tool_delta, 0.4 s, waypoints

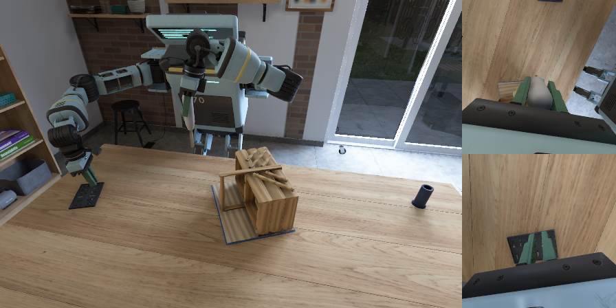R -537 614 757, 17 98 3, 21 0 -98, 13. L -147 324 769, -25 97 2, 4 -1 100, 34. Base. Camera 1468, 0 54 84, 100 0 0

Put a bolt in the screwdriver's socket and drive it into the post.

R468498540501482495500 L578489527500501500490 B500500500
